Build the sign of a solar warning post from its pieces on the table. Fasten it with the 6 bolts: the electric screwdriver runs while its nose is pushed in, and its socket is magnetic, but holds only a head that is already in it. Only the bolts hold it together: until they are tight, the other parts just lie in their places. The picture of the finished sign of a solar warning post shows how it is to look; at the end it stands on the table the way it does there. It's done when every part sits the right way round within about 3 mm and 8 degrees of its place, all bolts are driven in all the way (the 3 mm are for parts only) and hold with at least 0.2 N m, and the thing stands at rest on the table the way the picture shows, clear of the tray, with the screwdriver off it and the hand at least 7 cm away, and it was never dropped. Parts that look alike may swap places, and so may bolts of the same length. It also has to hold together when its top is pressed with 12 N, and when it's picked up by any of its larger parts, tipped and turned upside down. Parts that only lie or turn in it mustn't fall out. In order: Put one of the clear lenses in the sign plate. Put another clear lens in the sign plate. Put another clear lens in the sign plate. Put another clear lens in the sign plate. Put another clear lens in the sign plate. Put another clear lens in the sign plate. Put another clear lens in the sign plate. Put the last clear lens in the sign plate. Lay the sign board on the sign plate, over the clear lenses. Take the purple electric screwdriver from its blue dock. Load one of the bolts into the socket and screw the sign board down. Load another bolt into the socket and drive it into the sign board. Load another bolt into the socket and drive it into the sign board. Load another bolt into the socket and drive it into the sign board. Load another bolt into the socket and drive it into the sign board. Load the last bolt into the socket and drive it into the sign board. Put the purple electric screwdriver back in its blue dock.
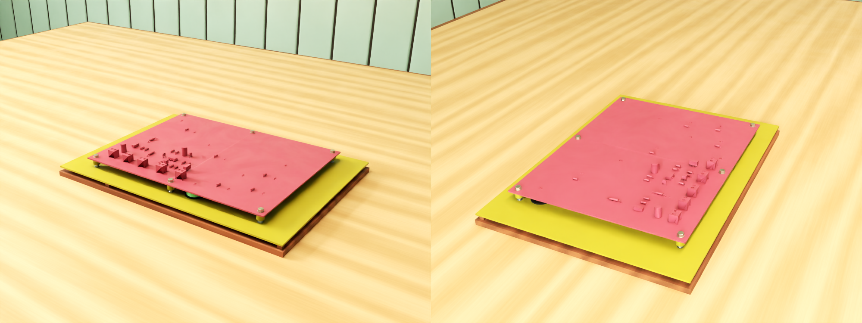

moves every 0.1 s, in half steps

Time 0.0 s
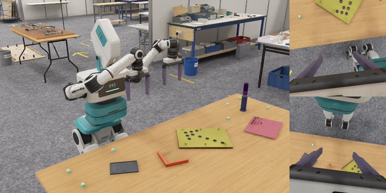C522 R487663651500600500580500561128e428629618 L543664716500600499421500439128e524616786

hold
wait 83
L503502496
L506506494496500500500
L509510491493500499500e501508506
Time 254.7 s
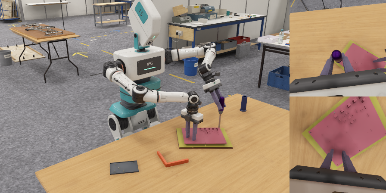C522 R565722625500600500569500428036e490648624 L617686654539583460428501431032e613617751

hold
hold
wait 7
L497498499
hold
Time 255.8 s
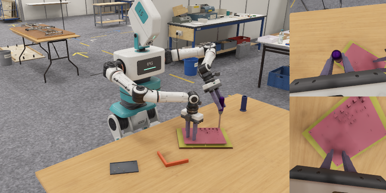C522 R565722625500600500569500428036e490648624 L617686654540582459428500431032e613617752

L497498499
hold
hold
hold
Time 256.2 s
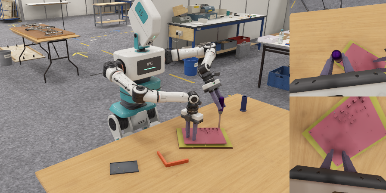C522 R565722625500600500569500428036e490648624 L617686654540582460428501431032e613617751

L499502498
L500504500
hold
L500502500
hold
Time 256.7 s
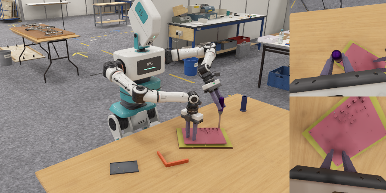C522 R565722625501600500569500428036e490648624 L617686654540582459428501431032e613617752

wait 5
L501502497
hold
L502502499
hold
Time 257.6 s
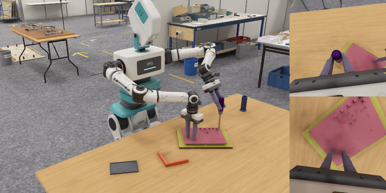C522 R565722625501600500569500428036e490648624 L617686654540582460428501431032e613617751

L501502502
hold
L498502501
L497502499
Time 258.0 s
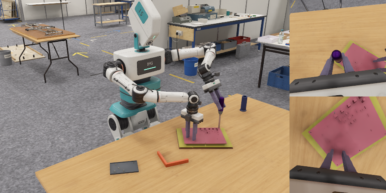C522 R565722625501600500569500428036e490648624 L617686654540582459428500431032e613617752

L496502497501500502500
hold
L498502496
L500502496
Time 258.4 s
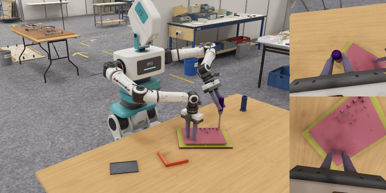C522 R565722625500600500569500428036e490648624 L616686654540582460428501431032e613617751

L503502496
L504502498
L504502500
L504500503
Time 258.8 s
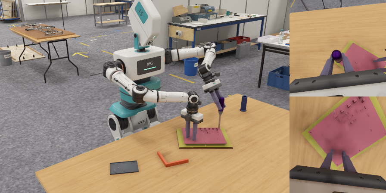C522 R565722625501600500569500428036e490648624 L617686654539583460428500431032e613617751

L502500504
L499500503
L497502499
L498504496
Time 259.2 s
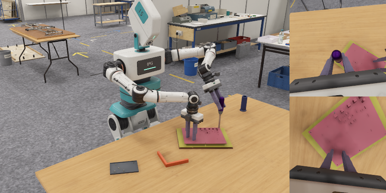C522 R565722625500600500569500428036e490648624 L617686654539582459428500431032e613617752

L498508496
L501512497
hold
hold
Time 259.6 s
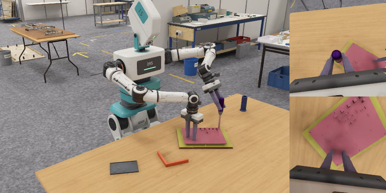C522 R565722625501600500569500428036e490648624 L617687654539582459428500431032e613617751

hold
hold
hold
hold
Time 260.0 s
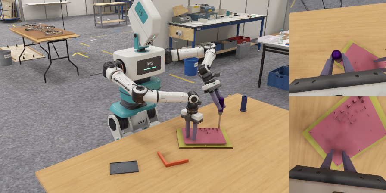C522 R565722625500600500569500428036e490648624 L617687654540582460428500431032e613617751

hold
hold
hold
hold
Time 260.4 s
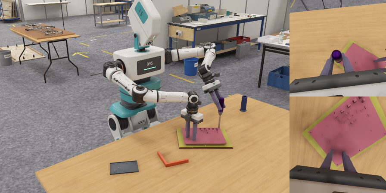C522 R565722625500600500569500428036e490648624 L617687654539582460428500431032e613617751

hold
hold
L500502500
L500498500
hold
